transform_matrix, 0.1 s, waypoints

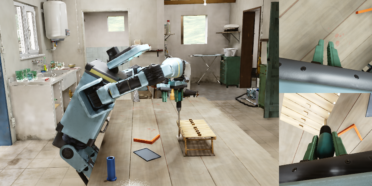R 533 -65 1038, 1 -1 -100, -75 -66 0, 31. L 469 254 959, 0 -34 -94, -77 -60 22, 10. Base. Camera 319 -1681 1416, -2 98 -20, 100 1 -3
right matrix: 0.656 -0.755 0.009 0.533 -0.755 -0.656 -0.012 -0.065 0.015 0.001 -1.000 1.038; gripper: 0.031
left matrix: 0.643 -0.766 0.000 0.469 -0.720 -0.605 -0.340 0.254 0.261 0.218 -0.940 0.959; gripper: 0.010
base: 0.000 0.000 0.000

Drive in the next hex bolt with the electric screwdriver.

right matrix: 0.657 -0.754 0.000 0.533 -0.754 -0.657 -0.004 -0.065 0.003 0.003 -1.000 1.034; gripper: 0.000
left matrix: 0.644 -0.765 0.000 0.470 -0.719 -0.606 -0.341 0.253 0.261 0.219 -0.940 0.959
